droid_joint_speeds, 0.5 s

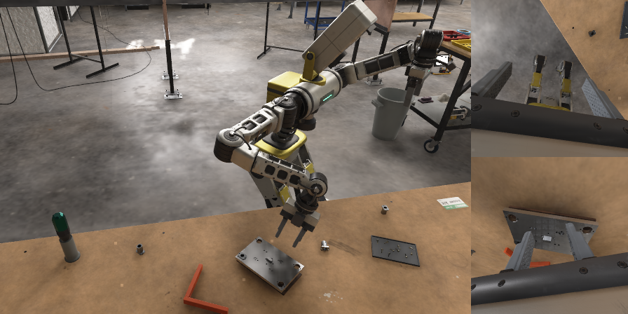R joints 85 95 -99 116 69 -94 -82, 275 -508 87, -17 -34 -92, 95 21 -25, 50. L joints 117 26 -76 89 -64 115 -108, 392 98 400, 1 0 -100, 0 -100 0, 110. Torso joints 354. Base. Camera 616 -1223 925, -51 65 -57, 78 63 2

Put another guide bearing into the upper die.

[-0.08, -0.47, 0.08, -0.79, 1.07, 0.23, -0.84, 0.57, 0.00, 0.00, 0.00, 0.00, 0.00, 0.00, 0.00, 0.00, 0.000, 0.000, 0.000, 0.000]
